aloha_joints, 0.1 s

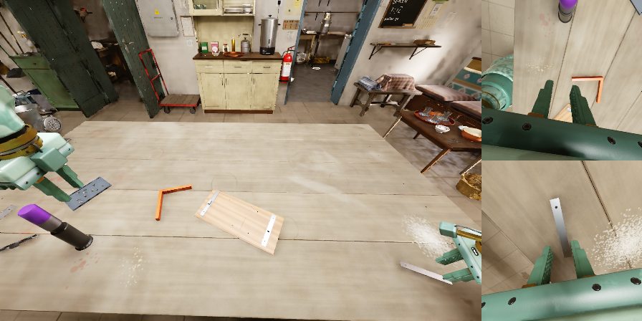R joints 84 102 -103 109 -117 74 -82, 297 -544 832, 0 0 -100, 94 -34 0, 30. L joints 116 84 -94 120 -125 124 -96, 381 401 1033, 0 -1 -100, 100 1 0, 28. Torso joints 293. Base. Camera 167 2 1334, 73 2 -68, 3 -100 0
[2.021, 1.466, -1.641, 2.097, -2.184, 2.163, -1.677, 0.25, 1.459, 1.776, -1.791, 1.905, -2.048, 1.292, -1.429, 0.27, 0.293, 0.000, 0.000, 0.000]

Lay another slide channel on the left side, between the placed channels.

[2.021, 1.465, -1.642, 2.096, -2.184, 2.163, -1.678, 0.25, 1.436, 1.766, -1.836, 1.809, -1.985, 1.197, -1.479, 0.22, 0.293, 0.000, 0.000, 0.000]
